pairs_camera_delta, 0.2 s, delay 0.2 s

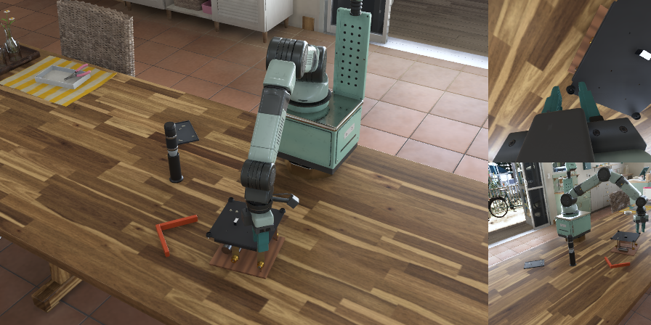R 45 213 1643, 4 82 57, -25 -55 80, 33. Camera 1263, -4 -81 -58

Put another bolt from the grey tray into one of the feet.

position x=+0 y=-5 z=-4 rotation rx=+0.0 ry=+0.0 rz=+0.0
